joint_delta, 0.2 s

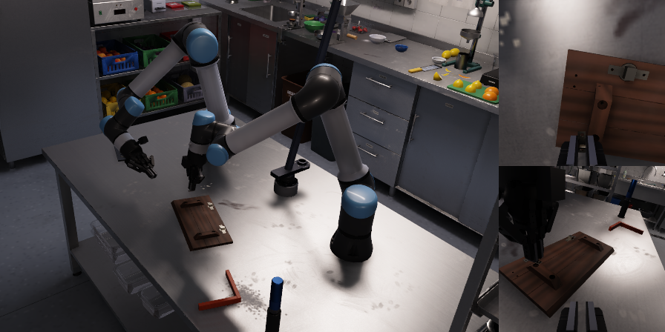R joints -21 15 119 84 40 21, 494 -246 886, -17 89 -41, 94 27 20, 7. L joints 50 25 102 135 95 -139, 378 -130 854, 15 -5 -99, 15 99 -3, 7. Camera 1267 1269 1892, -56 -67 -50, -79 62 5

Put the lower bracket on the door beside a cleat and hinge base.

R453466513533587629501 L512520489441461440493
